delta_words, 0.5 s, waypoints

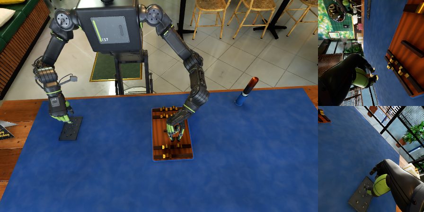R -459 691 379, 0 100 0, 21 0 -98, 23, tips 16 20 124, 15 74 126, 7 43 74, -10 40 66, -21 39 59. L 58 689 264, 2 68 -74, 100 1 3, 6, tips 15 -31 124, 16 -62 125, 7 -44 66, -10 -42 58, -21 -41 53. Base. Camera 824, -2 85 53, 100 2 0

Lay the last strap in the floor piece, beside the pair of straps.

R right 0 tipaway 0 close 1t500500500i500500500m500500500r500500500l501500499 L right 16 down 88 near 39 tipaway 0 close 6t501495499i500505498m500500501r500500500l500500500 B500500500
